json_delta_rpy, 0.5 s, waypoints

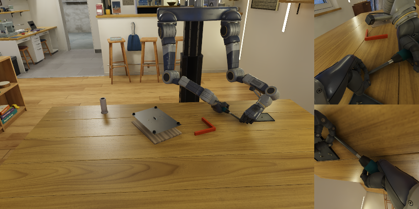R 313 169 41, -58 82 -2, -3 -5 -100, 0, tips 35 64 103, 20 37 68, 5 36 69, -9 32 65, -21 30 63. L 465 215 -4, -30 -27 -91, -66 75 -1, 0, tips 18 -39 106, 19 -52 108, 6 -45 63, -10 -43 56, -22 -42 51. Base. Camera 1568 -333 677, -90 3 -44, 4 100 -2

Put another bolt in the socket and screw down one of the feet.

{"right": {"position": {"x": -0.3, "y": -0.4, "z": 0.3}, "rotation": {"roll": -0.3, "pitch": -0.1, "yaw": -0.1}, "thumb": {"thumb_x": -0.6, "thumb_y": 1.6, "thumb_z": -1.0}, "index": {"index_x": 0.9, "index_y": 6.9, "index_z": -11.8}, "middle": {"middle_x": 0.6, "middle_y": 7.0, "middle_z": -12.0}, "ring": {"ring_x": -0.6, "ring_y": 9.9, "ring_z": -15.0}, "little": {"little_x": -1.2, "little_y": 11.2, "little_z": -16.7}}, "left": {"position": {"x": -0.3, "y": -0.3, "z": -2.1}, "rotation": {"roll": 0.0, "pitch": 0.1, "yaw": -0.1}, "grip": 0.06, "thumb": {"thumb_x": -0.7, "thumb_y": 8.4, "thumb_z": 0.2}, "index": {"index_x": -1.9, "index_y": -9.7, "index_z": -0.7}, "middle": {"middle_x": 0.0, "middle_y": 1.0, "middle_z": 5.0}, "ring": {"ring_x": 0.0, "ring_y": 2.0, "ring_z": 4.0}, "little": {"little_x": 1.0, "little_y": 2.0, "little_z": 3.0}}, "base": {"forward": -0.1, "left": 0.2, "turn_left": 0.0}}
